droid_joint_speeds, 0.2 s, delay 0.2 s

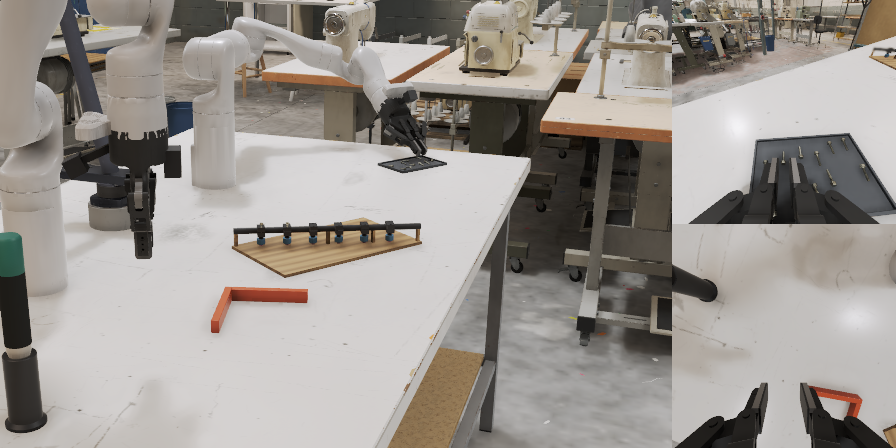R joints 3 15 37 121 -12 48 68, 349 -481 931, 0 -1 -100, -45 89 -1, 34. L joints -102 92 -76 75 28 62 89, 440 713 800, 65 -53 -55, -63 -78 0, 11. Camera 946 -1485 1326, -30 90 -31, 95 32 1

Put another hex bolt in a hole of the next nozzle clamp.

[0.00, 0.00, 0.00, 0.00, 0.00, 0.00, 0.00, 0.60, 0.06, 0.03, 0.03, 0.02, 0.02, -0.09, -0.01, 0.87]
